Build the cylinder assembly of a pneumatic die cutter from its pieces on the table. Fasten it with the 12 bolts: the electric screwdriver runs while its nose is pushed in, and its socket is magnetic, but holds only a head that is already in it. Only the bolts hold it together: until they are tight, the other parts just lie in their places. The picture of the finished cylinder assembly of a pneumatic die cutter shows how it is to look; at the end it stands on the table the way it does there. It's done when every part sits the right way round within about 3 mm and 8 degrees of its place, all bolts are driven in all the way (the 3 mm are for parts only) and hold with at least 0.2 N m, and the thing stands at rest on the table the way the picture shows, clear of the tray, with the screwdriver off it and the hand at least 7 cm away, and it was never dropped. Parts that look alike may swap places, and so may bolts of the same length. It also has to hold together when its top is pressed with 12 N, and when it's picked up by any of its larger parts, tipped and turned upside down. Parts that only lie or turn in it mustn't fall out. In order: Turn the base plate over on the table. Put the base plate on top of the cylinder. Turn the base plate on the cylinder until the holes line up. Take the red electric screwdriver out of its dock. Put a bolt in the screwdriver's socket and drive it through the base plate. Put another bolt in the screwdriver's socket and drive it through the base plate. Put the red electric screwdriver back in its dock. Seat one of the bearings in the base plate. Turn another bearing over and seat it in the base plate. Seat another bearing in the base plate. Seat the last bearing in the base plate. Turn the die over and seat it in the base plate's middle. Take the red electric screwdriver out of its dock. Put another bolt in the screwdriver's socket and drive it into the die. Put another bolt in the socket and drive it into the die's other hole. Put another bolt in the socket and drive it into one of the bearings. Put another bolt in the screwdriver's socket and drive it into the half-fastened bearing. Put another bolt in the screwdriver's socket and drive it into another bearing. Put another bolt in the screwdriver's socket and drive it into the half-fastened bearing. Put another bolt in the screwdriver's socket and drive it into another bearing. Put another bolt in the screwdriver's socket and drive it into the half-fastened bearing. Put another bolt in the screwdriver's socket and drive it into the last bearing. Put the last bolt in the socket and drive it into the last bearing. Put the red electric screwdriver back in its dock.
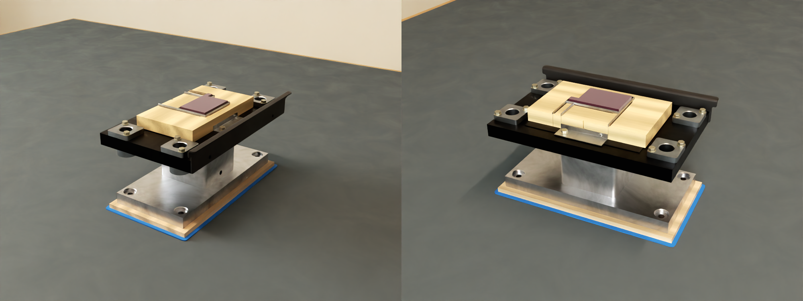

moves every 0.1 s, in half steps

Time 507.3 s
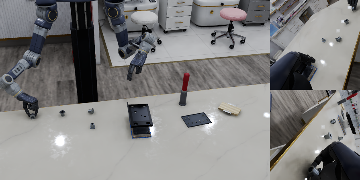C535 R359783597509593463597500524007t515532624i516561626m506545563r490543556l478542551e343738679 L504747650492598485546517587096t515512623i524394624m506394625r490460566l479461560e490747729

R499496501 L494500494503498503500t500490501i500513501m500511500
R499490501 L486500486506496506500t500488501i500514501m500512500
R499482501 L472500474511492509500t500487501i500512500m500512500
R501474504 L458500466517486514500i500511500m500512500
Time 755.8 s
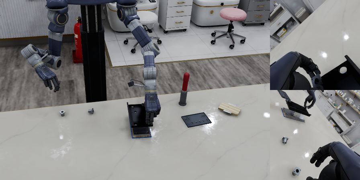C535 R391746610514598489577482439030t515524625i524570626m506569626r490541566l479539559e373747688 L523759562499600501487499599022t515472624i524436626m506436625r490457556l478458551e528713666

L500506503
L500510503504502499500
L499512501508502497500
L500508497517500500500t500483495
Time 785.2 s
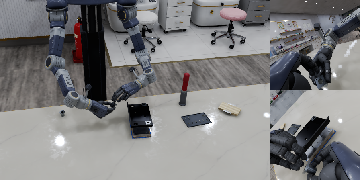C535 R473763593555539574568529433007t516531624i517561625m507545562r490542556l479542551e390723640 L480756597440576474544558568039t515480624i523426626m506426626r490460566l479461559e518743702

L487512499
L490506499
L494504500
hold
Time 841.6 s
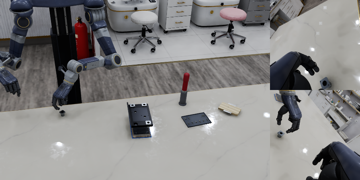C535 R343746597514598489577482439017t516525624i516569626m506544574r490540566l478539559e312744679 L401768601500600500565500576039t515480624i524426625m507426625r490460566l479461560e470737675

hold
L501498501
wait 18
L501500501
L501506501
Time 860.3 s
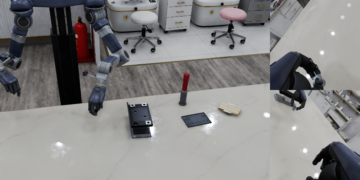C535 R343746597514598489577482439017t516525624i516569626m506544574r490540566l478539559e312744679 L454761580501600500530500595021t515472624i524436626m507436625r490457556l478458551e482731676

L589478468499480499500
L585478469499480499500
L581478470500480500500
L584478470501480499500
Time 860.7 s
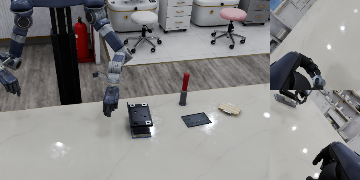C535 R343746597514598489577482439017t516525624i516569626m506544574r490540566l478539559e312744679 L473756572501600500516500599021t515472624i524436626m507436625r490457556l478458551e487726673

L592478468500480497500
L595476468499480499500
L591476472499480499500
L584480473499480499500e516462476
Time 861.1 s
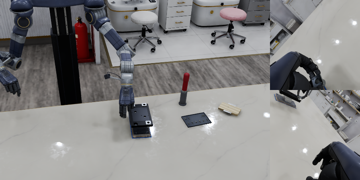C535 R343746597514598489577482439017t516525624i516569626m506544574r490540566l478539559e312744679 L493752565502600501500499600021t515472624i524436626m507436625r490457556l478458551e491718667

L579488472499482499500
L565498475499486499500
L545508483499490499500
L525516492499494499500
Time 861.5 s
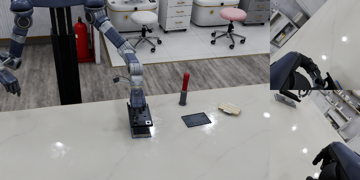C535 R343746597514598489577482439017t516525624i516569626m506544574r490540566l478539559e312744679 L506753560502600501491500600021t515472624i524436626m507436625r490457556l478458551e492712662

L510522499499496499500
L503520503
L500514503
L497506503
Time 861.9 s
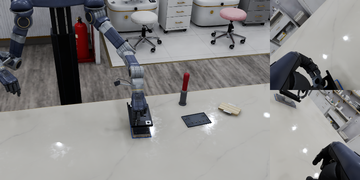C535 R343746597514598489577482439017t516525624i516569626m506544574r490540566l478539559e312744679 L506757560503600500490500599021t515472624i524436626m507436625r490457556l478458551e491713662

L496502501
hold
hold
Li498510497
Lt502484496
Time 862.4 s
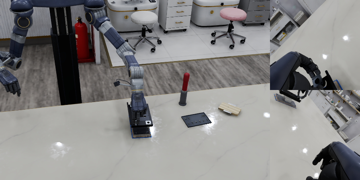C535 R343746597514598489577482439017t516525624i516569626m506544574r490540566l478539559e312744679 L506757560503600500490500599021t515472624i524436626m507436625r490457556l478458551e491713662

hold
hold
Lt501483495m500507497
hold
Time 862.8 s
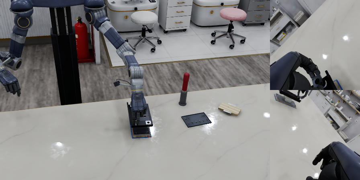C535 R343746597514598489577482439017t516525624i516569626m506544574r490540566l478539559e312744679 L506757560503600500490500599022t516473624i523436626m507436625r490457556l478458551e491713662

hold
hold
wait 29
Lm499507498
hold
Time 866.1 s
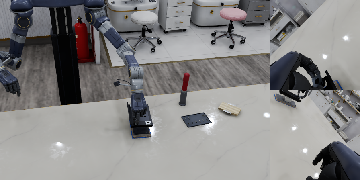C535 R343746597514598489577482439017t516525624i516569626m506544574r490540566l478539559e312744679 L506757560503600500490500599021t515473624i523436625m507436625r490457556l478458551e491713662

hold
hold
Lm499508497
hold
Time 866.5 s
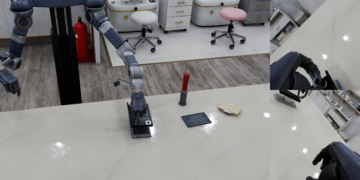C535 R343746597514598489577482439017t516525624i516569626m506544574r490540566l478539559e312744679 L506757560503600500490500599021t515472624i523436626m506436625r490457556l478458551e491713662

Li500509497
hold
hold
hold
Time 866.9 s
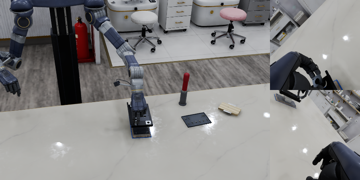C535 R343746597514598489577482439017t516525624i516569626m506544574r490540566l478539559e312744679 L506757560503600500490500599021t515473624i524436625m506436625r490457556l478458551e491713662

Li498509497
hold
hold
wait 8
Lt501483495
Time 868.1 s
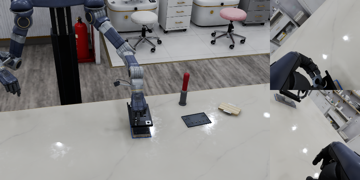C535 R343746597514598489577482439017t516525624i516569626m506544574r490540566l478539559e312744679 L506757560503600500490500599021t515473624i523436625m506436625r490457556l478458551e491713662

hold
hold
hold
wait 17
Lm500508496
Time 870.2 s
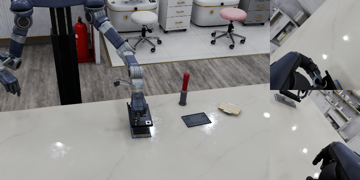C535 R343746597514598489577482439017t516525624i516569626m506544574r490540566l478539559e312744679 L506757560503600500490500599021t515472624i523436625m506436625r490457556l478458551e491713662

hold
hold
Lm500508497
hold
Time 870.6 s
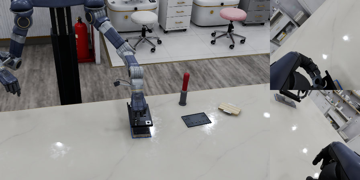C535 R343746597514598489577482439017t516525624i516569626m506544574r490540566l478539559e312744679 L506757560503600500490500599021t515473624i523436625m506436625r490457556l478458551e491713662

hold
hold
hold
hold
hold
hold
hold
hold
Lt502483495
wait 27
Lt503482495
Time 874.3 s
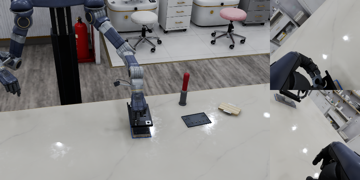C535 R343746597514598489577482439017t516525624i516569626m506544574r490540566l478539559e312744679 L506757560503600500490500599021t515473624i523436625m507436625r490457556l478458551e491713662

hold
hold
Lt501482495
hold
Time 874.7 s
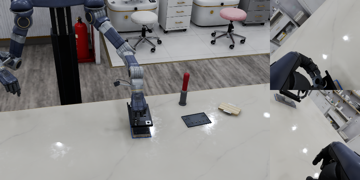C535 R343746597514598489577482439017t516525624i516569626m506544574r490540566l478539559e312744679 L506757560503600500490500599021t516473624i523436625m507436625r490457556l478458551e491713662

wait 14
Lm499507497
hold
hold
hold
hold
hold
hold
hold
hold
L501500501503500500500
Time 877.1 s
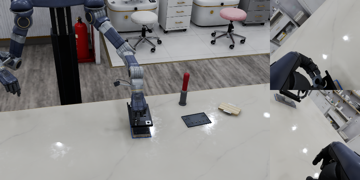C535 R343746597514598489577482439017t516525624i516569626m506544574r490540566l478539559e312744679 L506757560503600500490500599021t515473624i523436625m506436625r490457556l478458551e491713662

L500500500511500500500
L500500497517498503500
L501498496520498503500
L500500497518498501500
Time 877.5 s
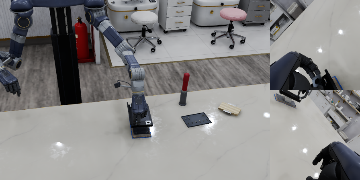C535 R343746597514598489577482439017t516525624i516569626m506544574r490540566l478539559e312744679 L507758559501599513489487599021t515473624i523436625m506436625r490457556l478458551e489707656

L500500497518498501500t501482495
L499502499513498501500
L497500500506498500500
L499502504
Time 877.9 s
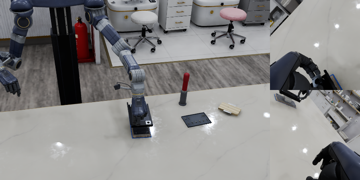C535 R343746597514598489577482439017t516525624i516569626m506544574r490540566l478539559e312744679 L506758559500598521487479597021t515472624i523436625m506436625r490457556l478458551e485701649

L500502503499500499500
hold
L500500500497500500500
L500500500496500499500
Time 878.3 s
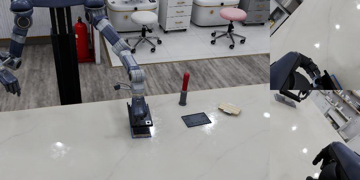C535 R343746597514598489577482439017t516525624i516569626m506544574r490540566l478539559e312744679 L506759558500598520487481597021t515472624i523436625m506436625r490457556l478458551e485701649

L500498503496500499500
L501498504492500500500
L500498506487500499500
L497498508483500497500
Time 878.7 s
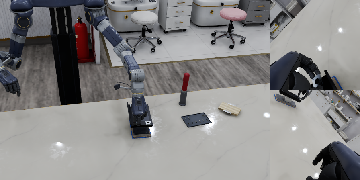C535 R343746597514598489577482439017t516525624i516569626m506544574r490540566l478539559e312744679 L506759559502599513487488598021t515473624i523436625m506436625r490457556l478458551e488705653

L499498510480500497500
L499498510482500499500
L497498508487500499500
L497498506493500499500e507508516
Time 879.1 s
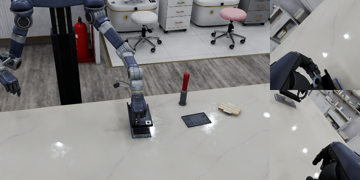C535 R343746597514598489577482439017t516525624i516569626m506544574r490540566l478539559e312744679 L506759560503600501487499599021t515472624i523436625m506436625r490457556l478458551e490713662

L499500504
hold
hold
hold
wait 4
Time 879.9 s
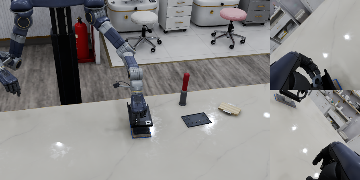C535 R343746597514598489577482439017t516525624i516569626m506544574r490540566l478539559e312744679 L506759560503600501487500599021t515472624i523436625m506436625r490457556l478458551e491713663

hold
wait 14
Lm500507498
hold
hold
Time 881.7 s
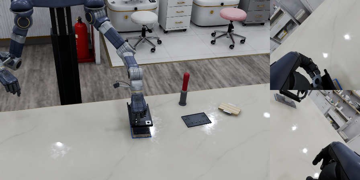C535 R343746597514598489577482439017t516525624i516569626m506544574r490540566l478539559e312744679 L506759560503600501487500599021t515472624i523436625m506436625r490457556l478458551e491713663

Lm500508497
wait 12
Lt502483495
hold
hold
hold
hold
hold
hold
Lt503483495
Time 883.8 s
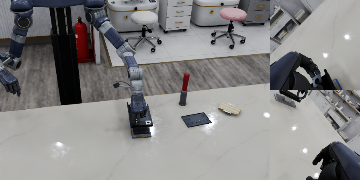C535 R343746597514598489577482439017t516525624i516569626m506544574r490540566l478539559e312744679 L506759560503600501487500599021t515472624i523436625m507436625r490457556l478458551e491713663

hold
hold
hold
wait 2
Lt501482495
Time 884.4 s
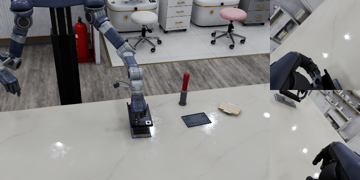C535 R343746597514598489577482439017t516525624i516569626m506544574r490540566l478539559e312744679 L506759560503600501487500599021t516472624i523436625m507436625r490457556l478458551e491713663

hold
hold
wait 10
Li499509498
hold
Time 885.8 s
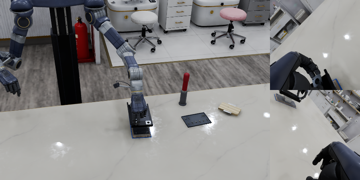C535 R343746597514598489577482439017t516525624i516569626m506544574r490540566l478539559e312744679 L506759560503600501487500599021t515472624i524436625m507436625r490457556l478458551e491713663

hold
Lt502483495
hold
hold
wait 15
